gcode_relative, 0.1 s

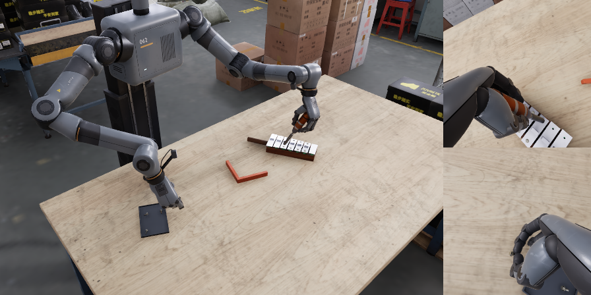R 484 -274 50, -23 51 -83, 81 -37 -45, 0, tips 18 39 107, 25 53 108, 6 45 64, -14 43 56. L 632 279 155, -43 -17 -89, -90 5 43, 21, tips 17 -26 124, 25 -64 124, 6 -65 124, -14 -43 56. Base. Camera 1245 -892 991, -53 60 -59, 75 66 -1

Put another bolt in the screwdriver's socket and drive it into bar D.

T1 G91 G1 X8.4 Y20.0 Z3.4 A6.3 B2.0 C0.1 S0.0
T2 G91 G1 X-0.9 Y-3.9 Z6.8 A0.6 B-0.4 C-0.5 S6.3
